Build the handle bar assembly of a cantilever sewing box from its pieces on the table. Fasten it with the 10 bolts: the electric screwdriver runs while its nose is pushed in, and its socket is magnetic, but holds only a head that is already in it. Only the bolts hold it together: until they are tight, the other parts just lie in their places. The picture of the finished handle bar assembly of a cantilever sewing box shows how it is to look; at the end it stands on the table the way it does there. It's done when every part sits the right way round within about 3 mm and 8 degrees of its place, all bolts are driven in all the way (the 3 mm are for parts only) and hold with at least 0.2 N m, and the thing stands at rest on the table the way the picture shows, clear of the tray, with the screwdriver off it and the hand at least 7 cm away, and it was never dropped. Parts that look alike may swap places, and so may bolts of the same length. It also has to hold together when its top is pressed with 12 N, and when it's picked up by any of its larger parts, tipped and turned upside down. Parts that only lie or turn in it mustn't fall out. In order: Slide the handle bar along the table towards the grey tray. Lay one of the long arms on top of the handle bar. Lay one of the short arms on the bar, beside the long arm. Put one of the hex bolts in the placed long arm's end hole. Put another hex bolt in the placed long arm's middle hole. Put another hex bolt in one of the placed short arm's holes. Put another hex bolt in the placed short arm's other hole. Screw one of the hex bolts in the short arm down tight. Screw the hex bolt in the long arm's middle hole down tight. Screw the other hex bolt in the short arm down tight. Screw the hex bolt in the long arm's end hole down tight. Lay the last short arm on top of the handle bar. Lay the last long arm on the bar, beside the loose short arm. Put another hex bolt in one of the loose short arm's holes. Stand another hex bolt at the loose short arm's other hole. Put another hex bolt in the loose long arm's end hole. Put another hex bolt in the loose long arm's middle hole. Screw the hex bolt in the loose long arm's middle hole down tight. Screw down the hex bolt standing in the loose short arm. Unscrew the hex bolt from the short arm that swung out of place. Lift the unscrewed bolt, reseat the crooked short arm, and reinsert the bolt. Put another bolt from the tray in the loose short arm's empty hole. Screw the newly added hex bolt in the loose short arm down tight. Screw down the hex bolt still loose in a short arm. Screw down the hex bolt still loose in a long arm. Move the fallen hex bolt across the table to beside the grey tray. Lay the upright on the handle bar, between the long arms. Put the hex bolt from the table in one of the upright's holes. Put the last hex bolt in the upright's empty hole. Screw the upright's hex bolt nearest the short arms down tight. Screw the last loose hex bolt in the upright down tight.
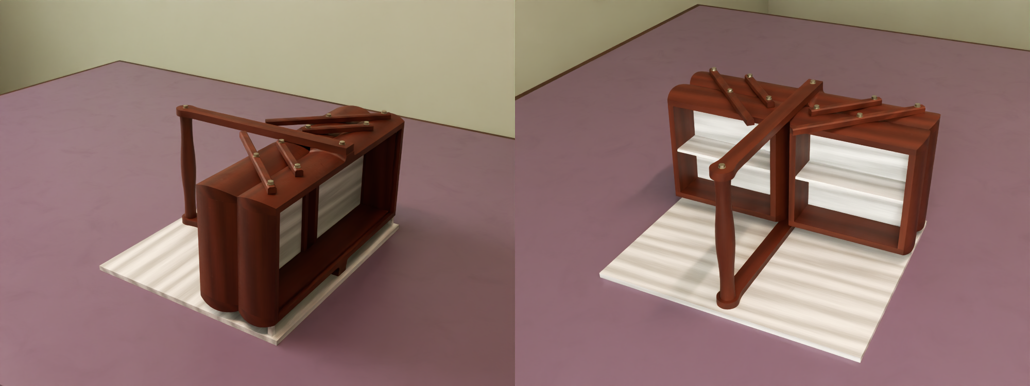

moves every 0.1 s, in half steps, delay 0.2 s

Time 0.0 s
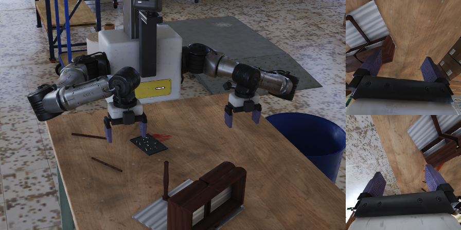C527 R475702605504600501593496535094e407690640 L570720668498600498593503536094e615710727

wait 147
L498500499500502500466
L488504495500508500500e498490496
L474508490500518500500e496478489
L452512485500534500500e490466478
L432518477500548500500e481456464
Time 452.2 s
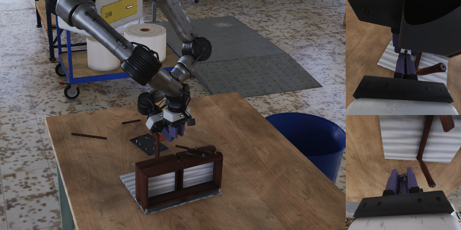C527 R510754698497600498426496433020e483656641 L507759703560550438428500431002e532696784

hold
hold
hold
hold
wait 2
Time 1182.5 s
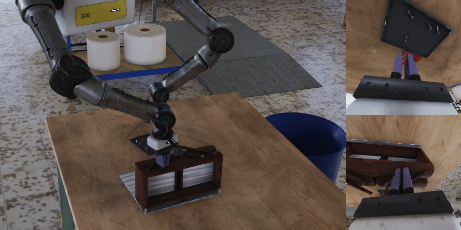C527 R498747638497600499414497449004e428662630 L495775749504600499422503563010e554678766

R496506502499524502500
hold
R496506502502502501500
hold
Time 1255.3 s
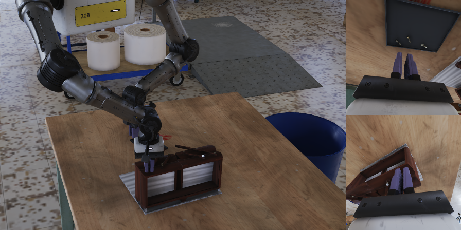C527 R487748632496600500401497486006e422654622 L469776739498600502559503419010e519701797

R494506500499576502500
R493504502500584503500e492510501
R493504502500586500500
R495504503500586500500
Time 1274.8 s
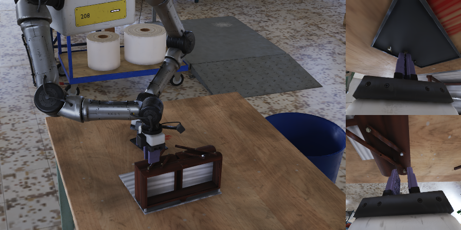C527 R492741634502600495559494420020e410690645 L475786737483593468592503460002e516697811

R504498517497438500500
R505498518497438500500
R505498518497436500500 L498504499499500502500
R504500517497436500500
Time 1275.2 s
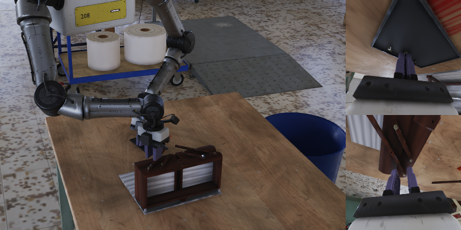C527 R494740638506600495589492456020e410687642 L475786737483593468592503460002e516697811

R502500515497438500500e503482481
R502500515497438500500
R502500515497438500500
R500502518499438502500
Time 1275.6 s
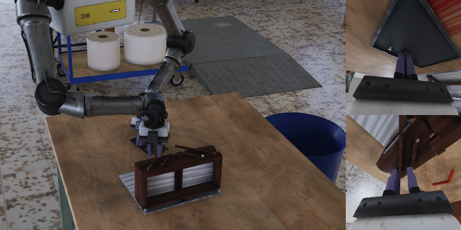C527 R496740643508600495599492508020e411684638 L475785737482593468592503460002e516697811

R500500518499436502500
R500500518496436502500
R498502517496438502500
R498502517499438502500e508482485 L498496499
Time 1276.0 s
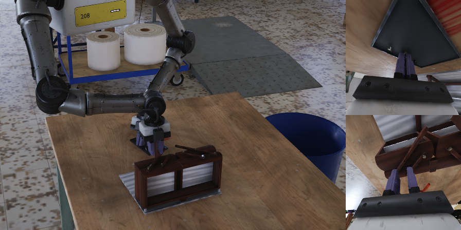C527 R496740648509600497584494553020e412681636 L475785737482593468592503460002e516697811

R498502517499436502500 L498478499
R498502517496438502500 L501462496500506494500
R497504519496438502500 L503462487500518482500
R497504519497436503500 L501470474500530470500
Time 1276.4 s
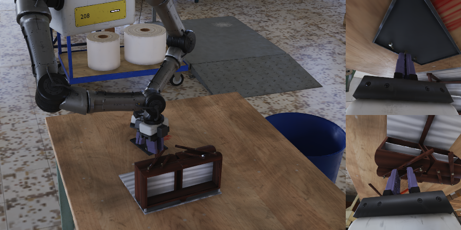C527 R496741652509600499556496583020e413678634 L475781737483593468591502458002e517696812

R494502516497436503500 L499476462499540462500e502516462
R495502517497438503500 L500480457499546456500
R494506519497438503500 L503482454500548455500
R493508520497436503500e509482489 L504482456500548455500
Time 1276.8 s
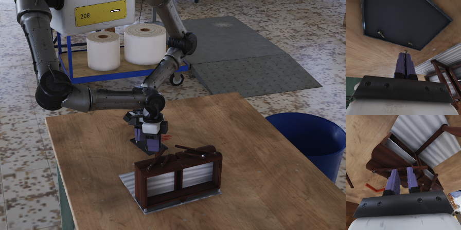C527 R494741656507600500511499599020e415675632 L475775730500595469573479435002e518698805

R491506516497436503500 L504482456499546456500
R491504516499438502500 L501482453499546456500
R490504518500438503500 L501482453499548456500
R490504518499438504500 L500482455499548456500
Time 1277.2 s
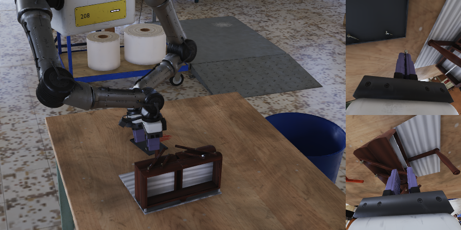C527 R492743661505600501464501593020e417671630 L475772720520592465535460415002e517703795

R490506518497438503500 L501482456498546453500
R487506518499436502500e511482491 L500482455498546453500
R483508517500436503500 L498482453499546456500
R485506514499438504500 L500482452499548456500
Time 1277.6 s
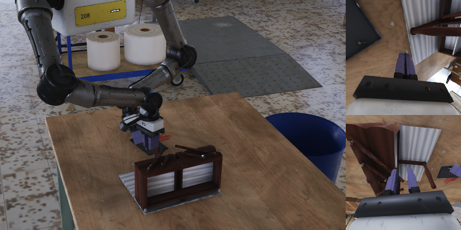C527 R488744665502600502425501566020e419668628 L475768711535581454488455411002e517705785

R485506517499438504500 L498480453499548456500e512498447
R484506515500436503500 L497480455499546456500
R484508515500436503500 L497480452499546456500
R482508514500440503500 L495480451500548455500
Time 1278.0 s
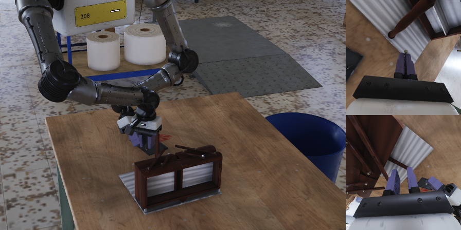C527 R484746668499600501403499524020e421664627 L474764701542568439444466424002e519705774

R484506515500442503500 L495480451500550455500
R485506514500448503500 L497480446499546459500
R488504511502458501500e513484498 L504484447498536466500
R492504506502468501500 L511488451499524477500
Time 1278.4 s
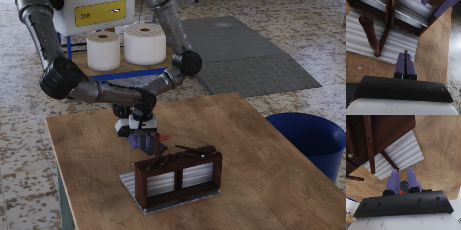C527 R480747670497600500402497480020e423662627 L474761690537554425414490450002e523703763

R495502503499480502500 L513494455499512489500
R496502505500488500500 L512498462
L507500474e504494477
L506500484
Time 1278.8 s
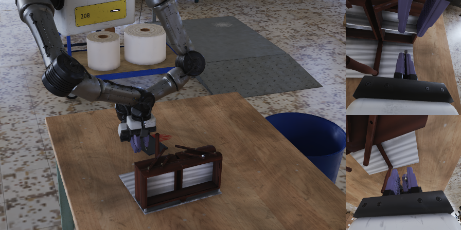C527 R478748671496600499407496463020e424660626 L476759681534549420408500461002e525701757

hold
R502500501
hold
hold
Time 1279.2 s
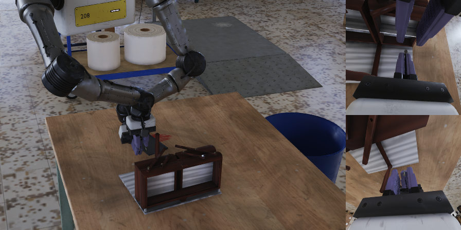C527 R478748671496600500407496463020e424660626 L477759679534549420408500460002e525700754

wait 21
R499506502
R498516506
R498522509
R498522509
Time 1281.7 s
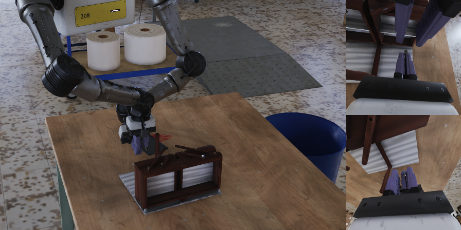C527 R478750672496600500407496463020e424661627 L477759679534549420408500460002e525700754

R498518506
R499514504
hold
hold
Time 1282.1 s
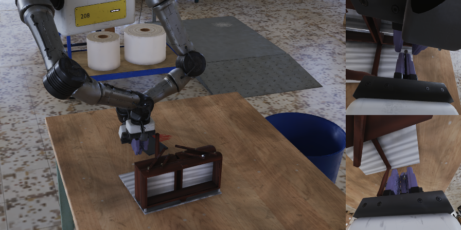C527 R478753673496600500407496463020e425664629 L477759679534549420408500460002e525700754

R500500500500500500480
hold
hold
hold
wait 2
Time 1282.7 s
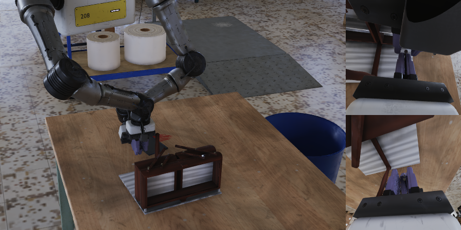C527 R478754673496600500407496463018e425664629 L477759679534549420408500460002e525700754

hold
hold
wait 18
L500500500501502498514
L500500500501502498512
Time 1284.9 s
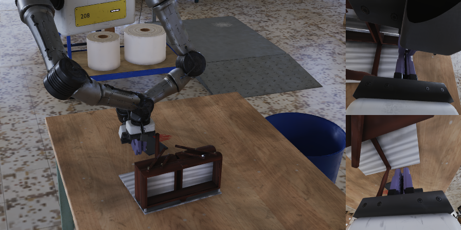C527 R478754673496600500407496463006e425664629 L477759679534549420408500460002e525700754

L500500500500500500500
hold
hold
hold
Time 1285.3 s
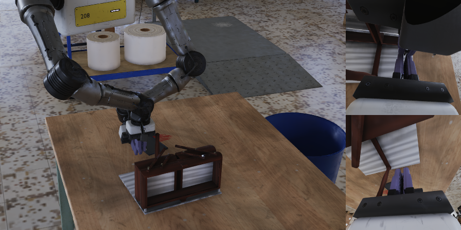C527 R478754673496600500407496463006e425664629 L477759679534550420408500461014e525700754

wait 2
L499500504
L491500519
L484500539
L474498563
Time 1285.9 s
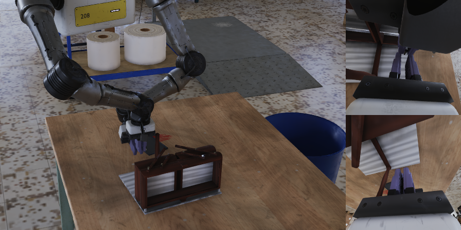C527 R478754673496600500407496463006e425664629 L476759680534549420408500461014e525701755

R500498500 L475486568498500499540
R501490498 L490460542496500499500
R506472490 L509436511491500498500
R517440475 L523416486490502496500e540478498
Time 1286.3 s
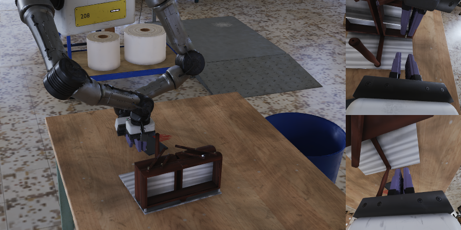C527 R478752673496600500407496463006e425664629 L472753692534548419408500461015e526701763

R522420463499496502500 L527408478490502496500
R528430456499486502500 L527406478490500496500
R532456451500476500500 L525414484493500496500
R536488444500464500500 L521430489493502496500
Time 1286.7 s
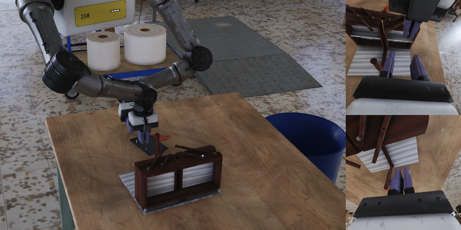C527 R483738665496600499410496456006e425654624 L478734689535541416408499462051e534697763

R539508438500458500500 L515446492e522482493
R534514447500462500500 L511462496496500499500
R527510460500470500500 L505478497
R518506476498478499500 L501492498498500499500
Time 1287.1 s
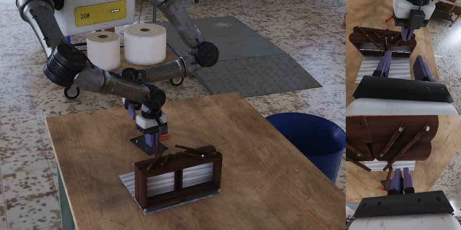C527 R490738653496600498424496435006e428650623 L481724687534538414407499463054e539693762

R510504485498488499500
R504502493
R501500498500498500500
hold
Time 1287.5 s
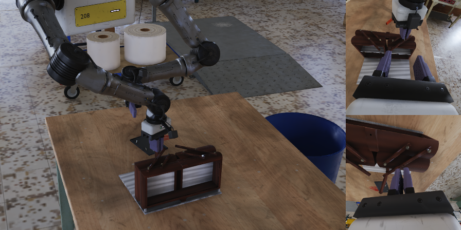C527 R493739649497600497431496428006e429650624 L481723687535537414407500463054e539693762

hold
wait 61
R503506497
R507514492
R509518492
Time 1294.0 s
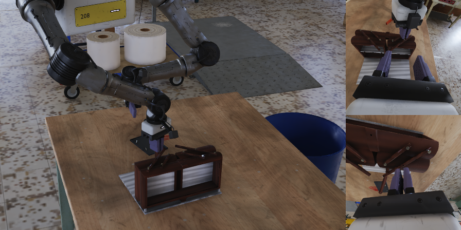C527 R493740649497600497431496427006e429650624 L481723687535537414407500463054e539693762

R509518492
R507516492
R503514497
hold
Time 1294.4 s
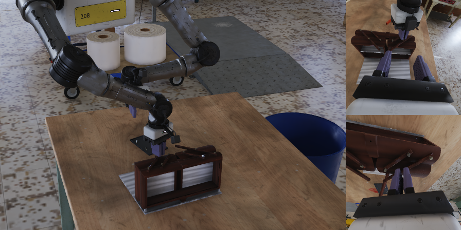C527 R495744647497600497431496427006e431653626 L481723687535537414407500463054e539693762

R500504500
hold
hold
hold
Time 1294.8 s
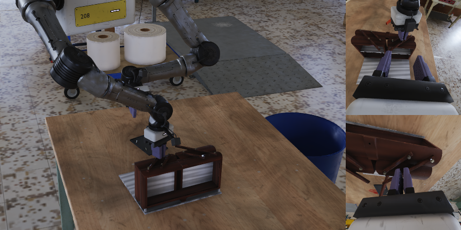C527 R495745647497600497431496427006e431654627 L481723687535537414407500463054e539693762

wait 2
R500502500
R501504498
R500506500
R500506500
R499506502
hold
